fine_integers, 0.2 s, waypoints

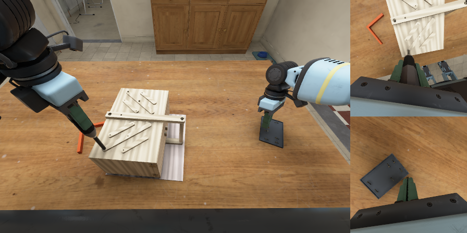R 520 -371 85, -35 -6 -94, -60 78 17, 2. L 376 212 310, -1 0 -100, -50 -86 1, 29. Base. Camera 177 -1 571, 62 0 -78, -1 -100 0
52038,-37148,8519,9337,-26244,-854,174,37633,21208,31006,30263,-8185,-83,2937,0,0,0

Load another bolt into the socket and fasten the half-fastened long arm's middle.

51254,-34663,9276,7408,-25915,-1088,50,37634,21213,32106,30229,-8188,-85,21,2,3,0
